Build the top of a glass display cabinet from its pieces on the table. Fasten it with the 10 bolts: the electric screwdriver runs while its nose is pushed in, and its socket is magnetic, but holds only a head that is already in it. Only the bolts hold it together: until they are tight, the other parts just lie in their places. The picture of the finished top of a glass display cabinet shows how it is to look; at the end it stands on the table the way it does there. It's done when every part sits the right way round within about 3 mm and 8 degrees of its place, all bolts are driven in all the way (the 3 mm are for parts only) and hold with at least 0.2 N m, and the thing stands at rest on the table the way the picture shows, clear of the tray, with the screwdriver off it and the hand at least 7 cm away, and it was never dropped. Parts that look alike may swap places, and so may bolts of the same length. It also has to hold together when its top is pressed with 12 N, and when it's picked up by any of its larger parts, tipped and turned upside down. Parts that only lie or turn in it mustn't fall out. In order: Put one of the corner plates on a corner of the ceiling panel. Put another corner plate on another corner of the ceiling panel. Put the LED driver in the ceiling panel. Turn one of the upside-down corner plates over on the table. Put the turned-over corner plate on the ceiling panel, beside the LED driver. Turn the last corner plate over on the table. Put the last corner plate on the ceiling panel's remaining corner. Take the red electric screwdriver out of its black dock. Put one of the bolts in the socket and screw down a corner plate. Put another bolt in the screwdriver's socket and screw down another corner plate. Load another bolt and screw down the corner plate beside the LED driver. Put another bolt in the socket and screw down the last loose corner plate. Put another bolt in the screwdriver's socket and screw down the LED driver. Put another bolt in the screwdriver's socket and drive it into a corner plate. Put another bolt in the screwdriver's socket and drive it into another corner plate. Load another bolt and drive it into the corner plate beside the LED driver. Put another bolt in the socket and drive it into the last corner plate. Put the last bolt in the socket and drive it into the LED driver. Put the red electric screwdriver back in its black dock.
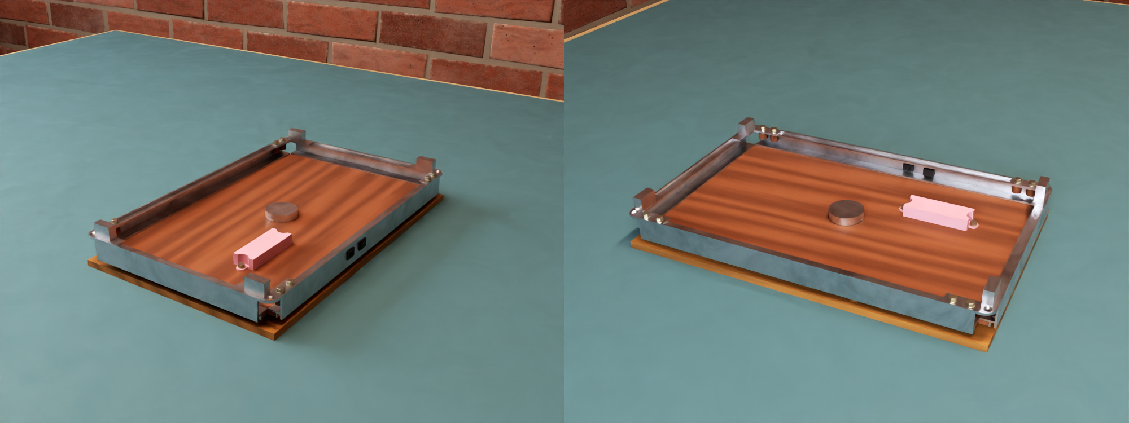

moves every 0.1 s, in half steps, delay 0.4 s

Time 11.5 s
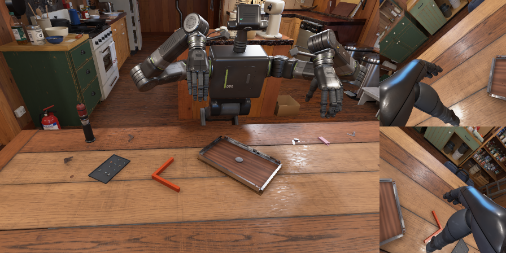C532 R510574433500600500505500400096t515488623i521606624m504606625r487607622l472604602e452577474 L612586425499600500494499600096t515512623i521394624m504394625r487393622l472396602e672578479

R501498503 L501498503
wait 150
Li498500500m500512501r500507501l500501500
Li496500500m500543488r500533498l502518507
Li495500500m501559464r502562474l505549500
Lm502546454r502556453l507563475
Li498500500m502521464r503533451l505546453
Lm501505484r502508471l503518460
Lm501502493l500501479
Lm500501495l501500496
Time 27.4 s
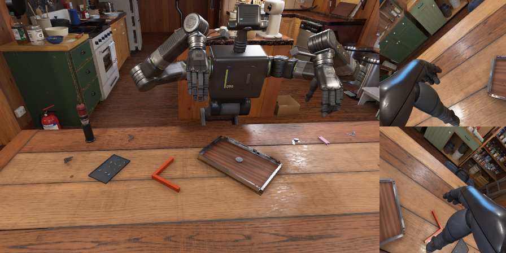C532 R510574433500600500505500400096t515488623i521606624m504606625r487607622l472604602e452577474 L612586425499600501494499600082t515512623i518394624m504435614r487428618l473416609e672578479

Lt500499500i500501500r500499496l501499496
L504504506500506500500t500494502i499506502e511500510
L507514512500516500500t500488501i499511501l500499498
L514526522500526500500t500485501i500515501
